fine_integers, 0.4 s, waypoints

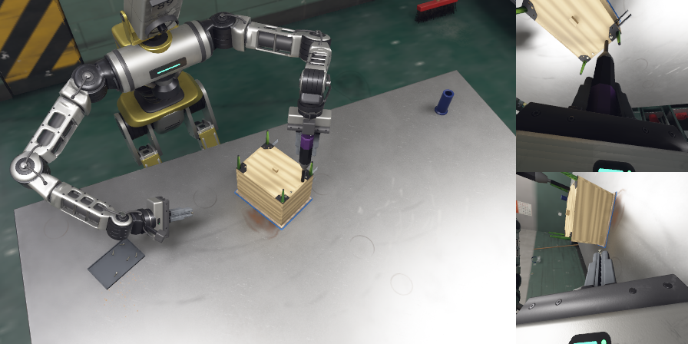R 447 -138 900, 1 89 -45, 53 -39 -75, 2. L 537 206 1065, 25 -19 -95, 62 78 0, 34. Base. Camera 1176 -326 2148, -49 29 -82, 52 85 -1
44652,-13793,89985,-19805,-5614,-3596,168,53709,20597,106477,9324,26778,-1440,3361,0,0,0

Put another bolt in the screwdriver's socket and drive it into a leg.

45025,-11146,90884,-18142,-7921,-5663,31,53756,20652,106002,9341,26816,-1417,2363,-8,0,-2
